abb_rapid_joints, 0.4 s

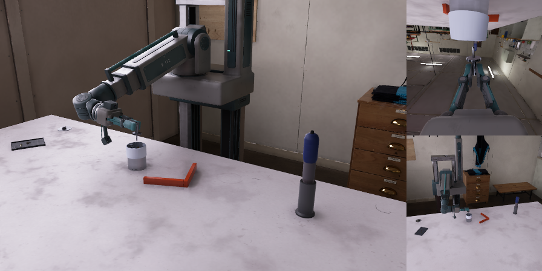R joints 9 71 38 36 80 -96 64, 549 144 135, 1 99 -12, -100 0 -10, 8. Torso joints 605. Base. Camera 1387 972 515, -78 -53 -34, -56 83 0
MoveAbsJ [9.1,70.9,37.9,36.1,80.4,-96.0,64.1], vmax, fine, tool0;
g_MoveTo 7.8;
Set_torso [605.0];
Set_base [0.0,0.0,0.0];

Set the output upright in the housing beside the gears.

MoveAbsJ [9.0,70.6,38.7,36.9,80.0,-95.8,64.2], vmax, fine, tool0;
g_MoveTo 0.0;
